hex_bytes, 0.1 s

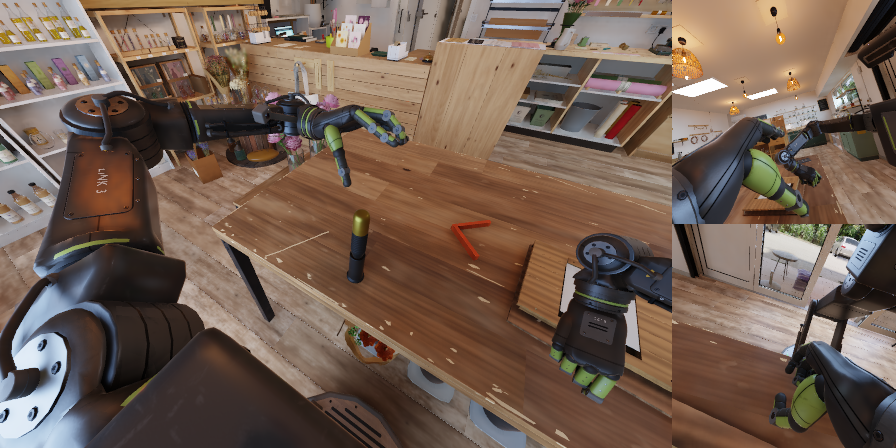R 444 474 93, 28 94 -21, -64 2 -77, 19, tips 17 23 107, 17 70 108, 6 44 74, -10 40 66, -21 39 59. L 57 200 352, 49 52 -70, -63 77 13, 96, tips 15 12 123, 21 -101 126, 4 -106 125, -12 -107 122, -28 -105 102. Base. Head 31 45. Camera 542, 0 71 71, 100 0 0

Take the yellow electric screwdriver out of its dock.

800800800800800800CE68008008008008008008008008008008008008008008007CD85981081E89175A000800800800800800800800800800800800800800800800800800800800800
